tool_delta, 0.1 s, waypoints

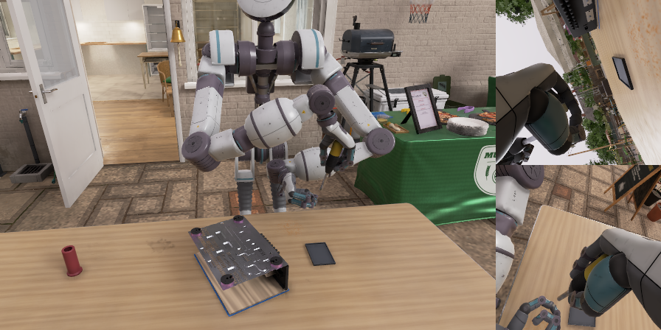R 293 482 1055, -22 96 15, 96 24 -15, 23, tips 21 34 152, 34 76 154, 8 80 153. L 260 653 1067, 87 15 -46, 44 15 88, 0, tips 24 -50 133, 28 -65 135, 9 -55 84. Base. Camera 782, 0 42 91, 100 1 0

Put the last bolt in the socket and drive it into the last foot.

R493518525511500488485t503532488i498489496m500483492 L499500500500501500500t500497499i501504498m500500500 B500500500
